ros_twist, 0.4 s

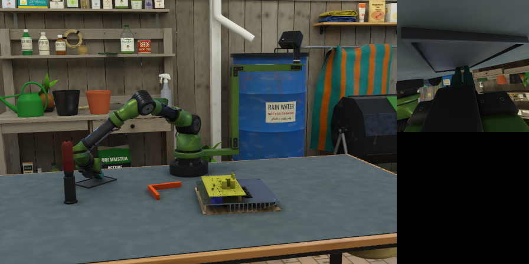R 30 -384 21, -72 33 -62, -42 -91 0, 8. Camera 1863 -316 510, -97 19 -17, 19 98 -1

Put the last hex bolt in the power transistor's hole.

twist: {linear: {x: 0.020, y: 0.012, z: 0.069}, angular: {x: -0.02, y: -0.04, z: -0.09}}
gripper: {position: 0.000}
